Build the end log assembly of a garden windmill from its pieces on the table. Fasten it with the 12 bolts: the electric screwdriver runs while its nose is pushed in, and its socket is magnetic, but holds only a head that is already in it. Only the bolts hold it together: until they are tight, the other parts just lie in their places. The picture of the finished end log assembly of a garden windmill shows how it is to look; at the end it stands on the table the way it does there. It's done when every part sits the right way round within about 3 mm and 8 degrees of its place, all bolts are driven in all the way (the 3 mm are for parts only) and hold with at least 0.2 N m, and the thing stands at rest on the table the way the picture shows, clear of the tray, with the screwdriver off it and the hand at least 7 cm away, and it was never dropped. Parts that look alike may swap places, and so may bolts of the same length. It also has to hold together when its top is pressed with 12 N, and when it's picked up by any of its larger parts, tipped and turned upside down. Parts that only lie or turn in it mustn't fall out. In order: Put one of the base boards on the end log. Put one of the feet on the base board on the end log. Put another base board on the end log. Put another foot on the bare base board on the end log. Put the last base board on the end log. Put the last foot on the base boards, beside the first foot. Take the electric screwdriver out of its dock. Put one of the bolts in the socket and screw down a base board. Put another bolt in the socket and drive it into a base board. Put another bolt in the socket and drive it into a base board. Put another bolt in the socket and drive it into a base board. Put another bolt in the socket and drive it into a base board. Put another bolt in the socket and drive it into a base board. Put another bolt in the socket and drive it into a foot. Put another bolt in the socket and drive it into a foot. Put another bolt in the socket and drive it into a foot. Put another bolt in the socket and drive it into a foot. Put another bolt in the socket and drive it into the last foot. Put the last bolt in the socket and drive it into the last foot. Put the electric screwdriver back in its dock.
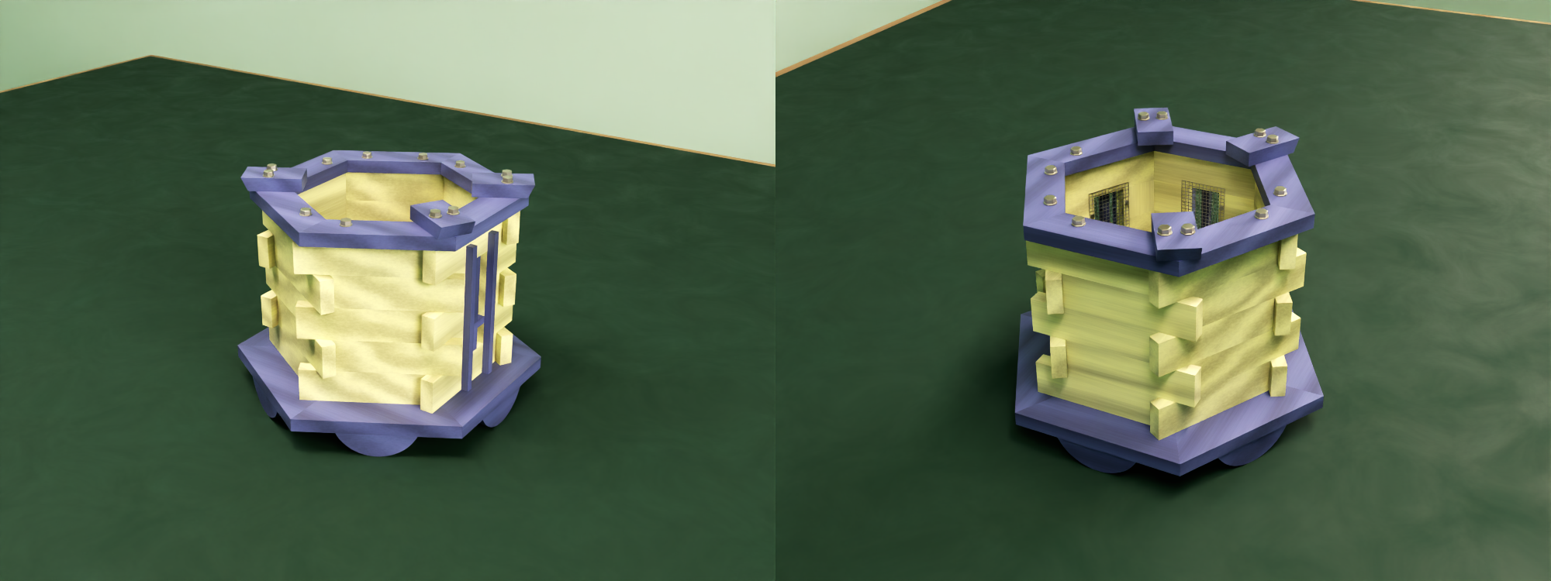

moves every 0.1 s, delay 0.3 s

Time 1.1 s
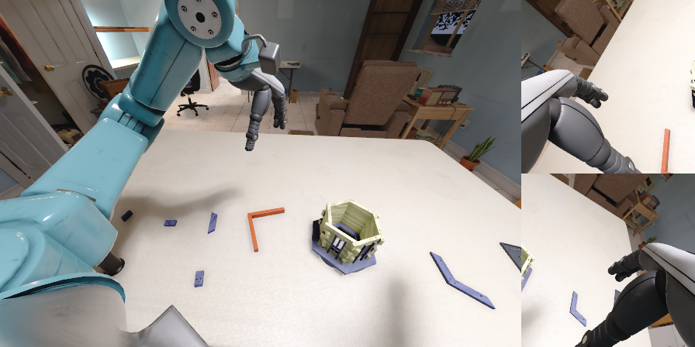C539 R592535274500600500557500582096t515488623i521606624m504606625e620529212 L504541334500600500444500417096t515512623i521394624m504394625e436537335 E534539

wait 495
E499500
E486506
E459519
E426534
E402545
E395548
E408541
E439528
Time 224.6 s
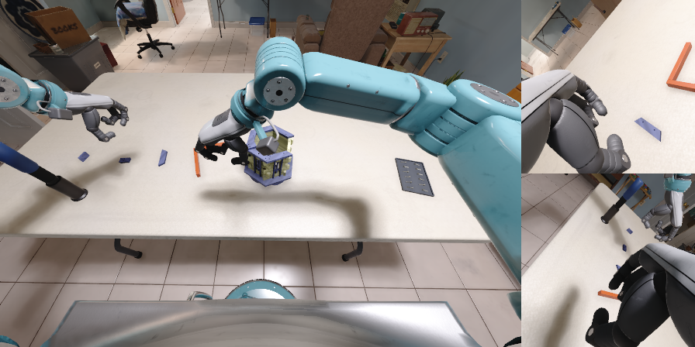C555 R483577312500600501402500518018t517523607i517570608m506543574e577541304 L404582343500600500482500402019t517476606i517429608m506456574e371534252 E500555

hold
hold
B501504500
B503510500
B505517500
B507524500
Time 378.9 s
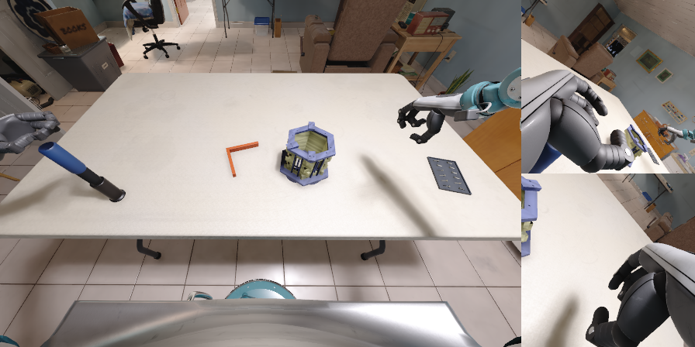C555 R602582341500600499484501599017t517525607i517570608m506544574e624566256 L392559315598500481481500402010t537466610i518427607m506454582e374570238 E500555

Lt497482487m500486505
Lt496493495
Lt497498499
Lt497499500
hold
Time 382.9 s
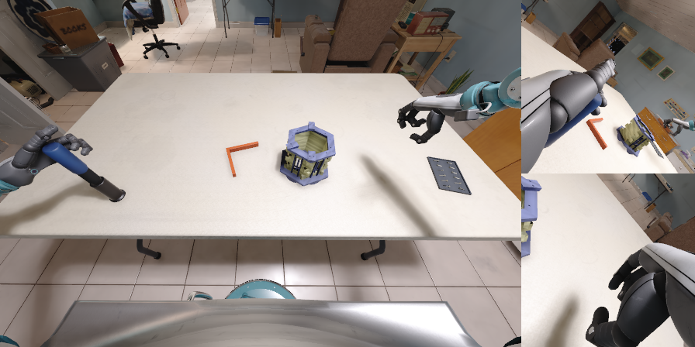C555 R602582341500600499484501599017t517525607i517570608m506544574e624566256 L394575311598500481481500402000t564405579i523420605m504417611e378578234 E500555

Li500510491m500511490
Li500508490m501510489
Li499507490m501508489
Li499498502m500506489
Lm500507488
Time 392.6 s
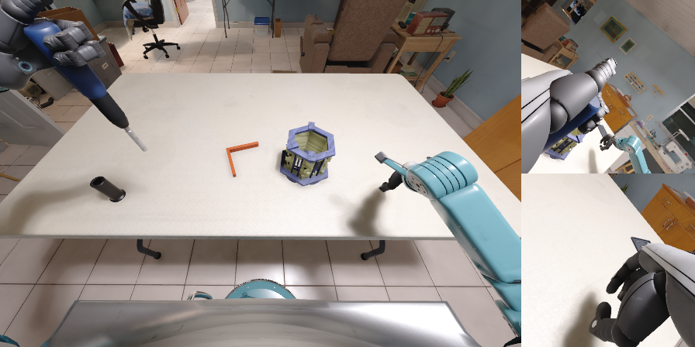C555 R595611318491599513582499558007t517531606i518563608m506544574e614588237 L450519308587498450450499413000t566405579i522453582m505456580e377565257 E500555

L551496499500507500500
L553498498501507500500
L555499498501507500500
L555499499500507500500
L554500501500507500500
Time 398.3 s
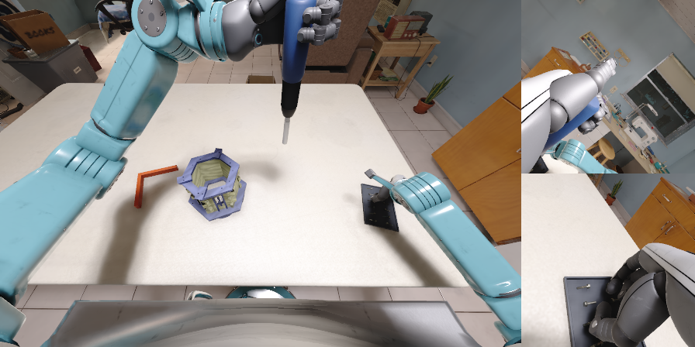C555 R597627317491599513581500558007t517531606i518563608m506544574e613593232 L520516306564496423423500436000t566405579i522453582m505456580e422565297 E500555

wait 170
R499500500
R498500501
R497501502
R496501502
R496501502
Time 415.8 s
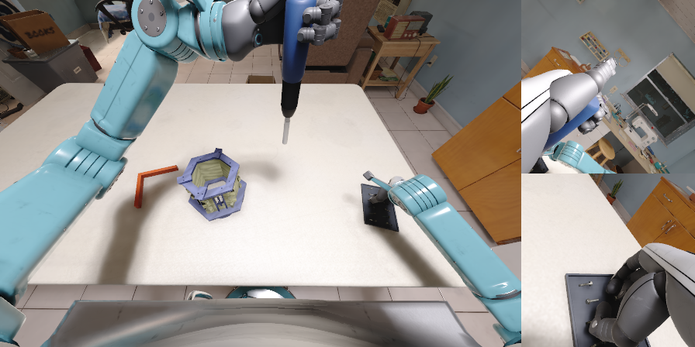C555 R596628318491599513581500558007t517531606i518563608m506544574e612593232 L520516306564496423423500436000t566405579i522453582m505456580e422565297 E500555

R496501502
R497502502
R499502501
R500502500
R500504500
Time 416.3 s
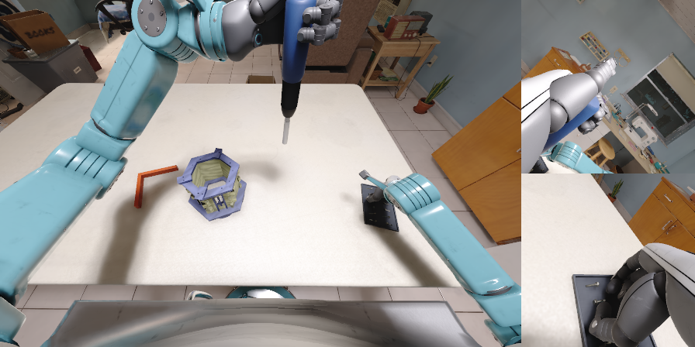C555 R594629319491599513581500558007t517531606i518563608m506544574e611594233 L520516306564496423423500436000t566405579i522453582m505456580e422565297 E500555

R499505500
R500505500
R500504500
hold
R500501499
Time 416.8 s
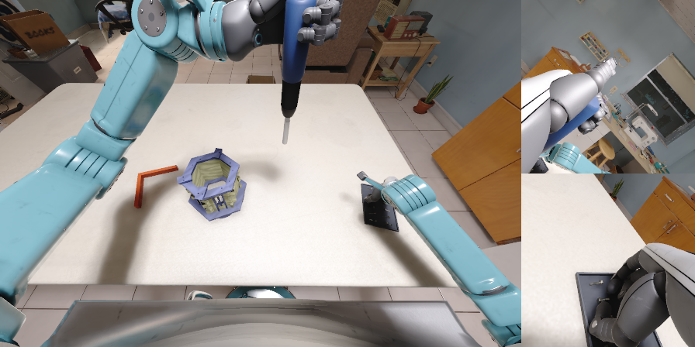C555 R594631319491599513581500558007t517531606i518563608m506544574e610595233 L520516306564496423423500436000t566405579i522453582m505456580e422565297 E500555

hold
R500500500
hold
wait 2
R500501500
R500502500
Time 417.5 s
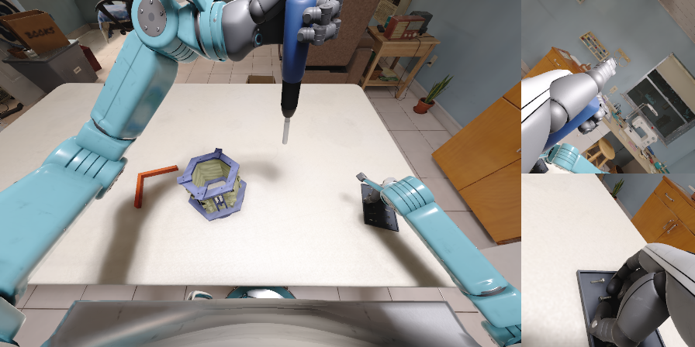C555 R594632319491599513581500558007t517531606i518563608m506544574e610595232 L520516306564496423423500436000t566405579i522453582m505456580e422565297 E500555

hold
R500502499
Rt500501500
Rt500502500i500497499m500500499
R500501500t501504499i501495498m500500497
Rt501505498i501494498
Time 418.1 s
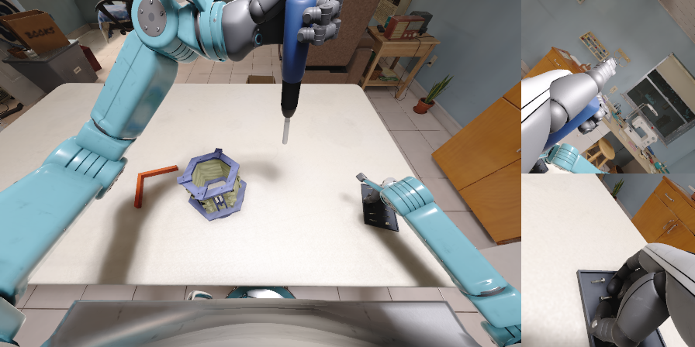C555 R594632319491599513581499558007t518531606i518562608m506544574e610595232 L520516306564496423423500436000t566405579i522453582m505456580e422565297 E500555

R500501500t501505498m500500497
Rt500504499i500497499m500500497
Rm500500497
Rt500502500i501498500m500500497
Rt500502500i500498500m500500497
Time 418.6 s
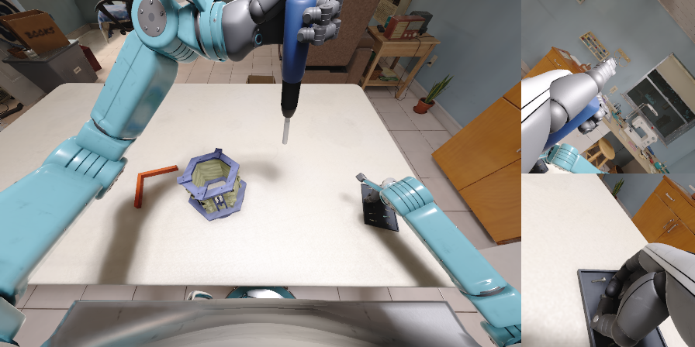C555 R594633319491599513581500558000t518537604i519557606m506544570e610595232 L520516306564496423423500436000t566405579i522453582m505456580e422565297 E500555

Rt500502500i500497500m500500497
Rt500503500m500500497
Rm500500497
Rt500499501i500501501
R500501500t499497502i499502502m500501502
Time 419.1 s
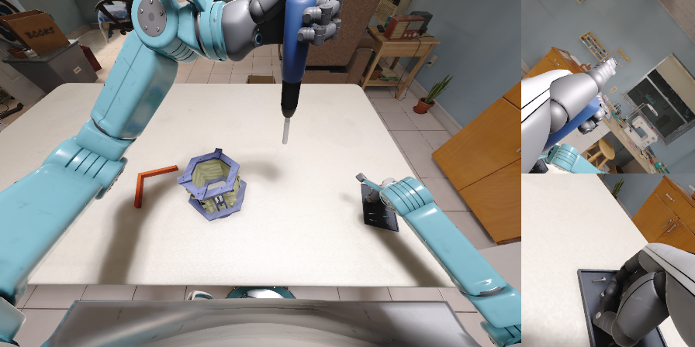C555 R594633319491599513581500558000t518540604i519554606m506544565e610595232 L520516306564496423423500436000t566405579i522453582m505456580e422565297 E500555

Rt500498501i500501501m500500502
Rt500501500i500500499m500500501
R499502500t500501499i500500499m500500499
hold
R500501500m500500499
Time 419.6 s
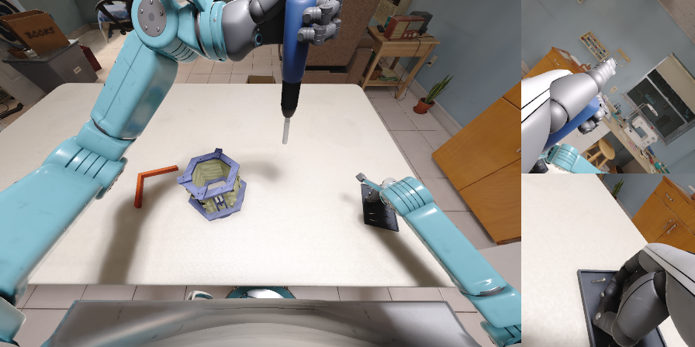C555 R594632319491599513581499558000t518539605i519554607m507544565e610595232 L520516306564496423423500436000t566405579i522453582m505456580e422565297 E500555

hold
hold
Rt500500501i500500501
hold
hold
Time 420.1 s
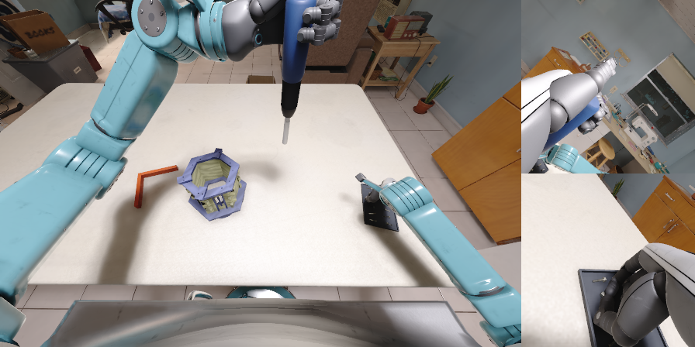C555 R594633319491599513581500558000t518540604i519554606m507544564e610595232 L520516306564496423423500436000t566405579i522453582m505456580e422565297 E500555

hold
hold
Rt501500500
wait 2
Rt499497502i499502502m500499505
Rt499500501i500500501m500500509
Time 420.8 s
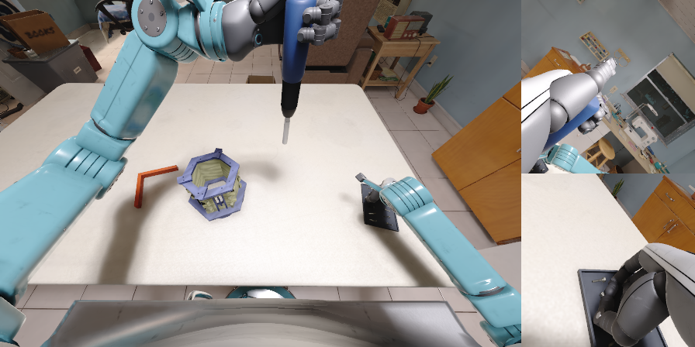C555 R594633319491599513581499558000t519540605i519554606m507544564e610595232 L520516306564496423423500436000t566405579i522453582m505456580e422565297 E500555

Rt499501500i500499500m500500506
Rt500503499i501498499m500501500
Rt500502499i500498499m500500497
Rm500500497
Rm500500497
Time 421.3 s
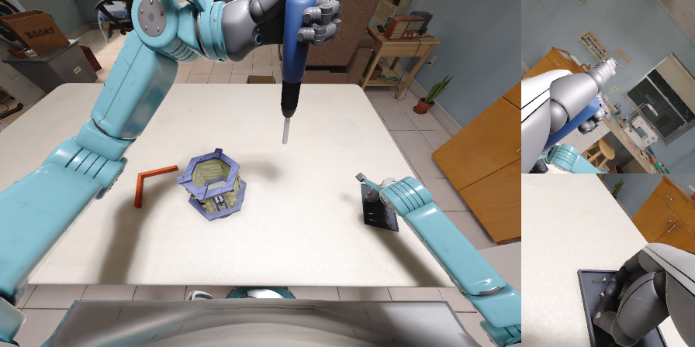C555 R594633319491599513581499558000t518540605i519554606m507544571e610595232 L520516306564496423423500436000t566405579i522453582m505456580e422565297 E500555

Rt500502500m500500497
Rm500500497
Rm500500497
Ri500497499m500501498
Rm500501498
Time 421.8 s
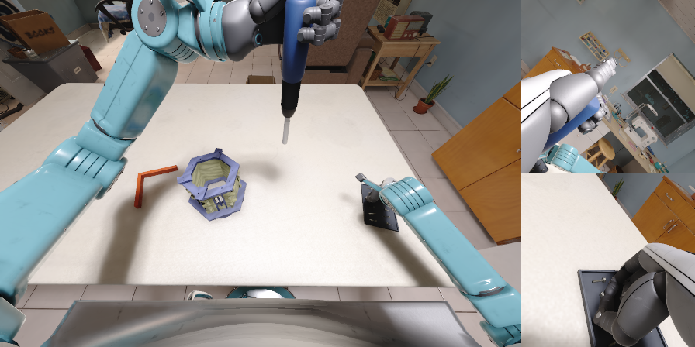C555 R594633319491599513581499558000t518540605i519554606m507544566e610595232 L520516306564496423423500436000t566405579i522453582m505456580e422565297 E500555

hold
Rm500501499
hold
R500499499 L501500500500500501500
R500497499
R499492500500500501500t500503499 L501500500500500502500
